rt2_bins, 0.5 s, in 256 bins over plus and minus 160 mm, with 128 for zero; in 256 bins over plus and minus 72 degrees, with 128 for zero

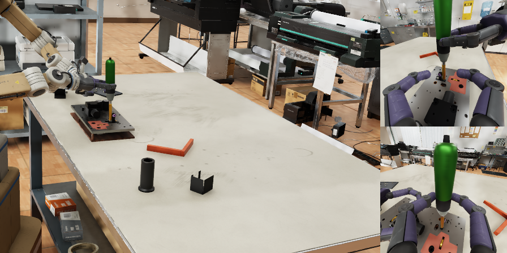R 557 -105 944, 70 69 -19, 70 -71 2, 27, tips 0 -22 145, 0 21 146. L 522 -58 894, 69 -70 -17, -71 -70 0, 48, tips 0 32 130, 0 -32 130. Base. Camera 765 -1979 1457, 5 94 -33, 100 -2 8

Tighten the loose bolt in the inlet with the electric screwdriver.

0 128 129 126 128 128 128 231 128 128 128 128 128 128 128 128 128 128 128 128 159 128 128 128 128 128 128 128 128 128
